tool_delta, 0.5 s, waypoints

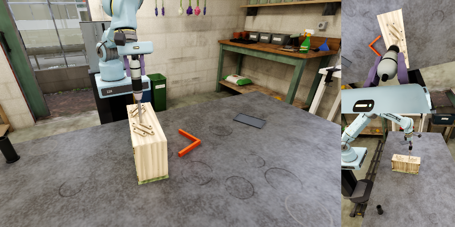R -129 156 558, 7 97 -25, -96 -1 -29, 33. Base. Camera 521, -1 48 88, 100 2 0

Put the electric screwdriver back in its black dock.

R500501495501500500488
